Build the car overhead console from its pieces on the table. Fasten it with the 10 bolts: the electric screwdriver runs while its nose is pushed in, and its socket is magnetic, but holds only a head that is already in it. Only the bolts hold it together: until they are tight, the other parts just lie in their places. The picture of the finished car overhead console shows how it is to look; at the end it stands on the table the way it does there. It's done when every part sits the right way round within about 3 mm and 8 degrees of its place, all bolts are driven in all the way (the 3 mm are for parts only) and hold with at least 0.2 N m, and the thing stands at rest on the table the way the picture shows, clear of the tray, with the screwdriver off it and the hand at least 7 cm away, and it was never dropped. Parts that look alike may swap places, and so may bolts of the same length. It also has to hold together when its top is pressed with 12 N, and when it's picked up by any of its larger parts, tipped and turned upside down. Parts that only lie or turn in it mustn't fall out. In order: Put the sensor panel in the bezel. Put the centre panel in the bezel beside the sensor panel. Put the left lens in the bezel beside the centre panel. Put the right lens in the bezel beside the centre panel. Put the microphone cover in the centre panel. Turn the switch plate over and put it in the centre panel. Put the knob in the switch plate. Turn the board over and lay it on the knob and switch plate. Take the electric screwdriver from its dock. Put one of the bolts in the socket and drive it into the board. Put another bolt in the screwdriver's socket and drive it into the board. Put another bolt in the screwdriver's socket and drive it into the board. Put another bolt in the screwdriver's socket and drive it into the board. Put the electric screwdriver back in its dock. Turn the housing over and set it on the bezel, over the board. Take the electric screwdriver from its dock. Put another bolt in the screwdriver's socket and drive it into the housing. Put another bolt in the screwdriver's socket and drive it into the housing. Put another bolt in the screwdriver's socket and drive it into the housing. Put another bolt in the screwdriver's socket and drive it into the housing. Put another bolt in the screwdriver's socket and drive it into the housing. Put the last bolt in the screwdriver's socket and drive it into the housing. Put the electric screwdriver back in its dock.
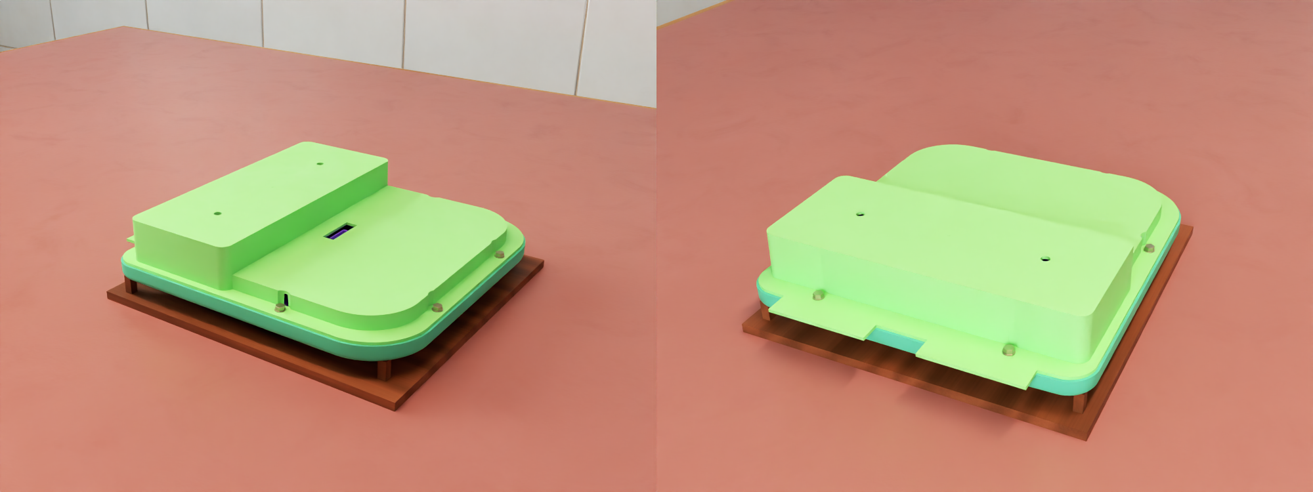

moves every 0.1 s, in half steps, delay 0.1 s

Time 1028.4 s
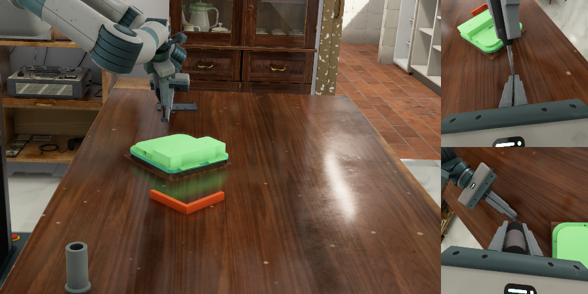C520 R458633734502587549545543422035e440572618 L459655747495568427400500507002e413590864

R497498503503556532500
R498498501503558532500
R498498501503558532500
R498496501503558534500e495514504
R498496499501556533500
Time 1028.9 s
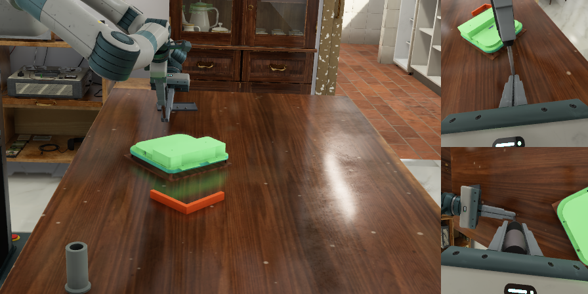C520 R458633735503587550499550413035e438576618 L460654747495568427400500507001e413590864

R496496499503556532500
L498496499
R498496499500510506500
R498496499499492496500 L499496498
hold
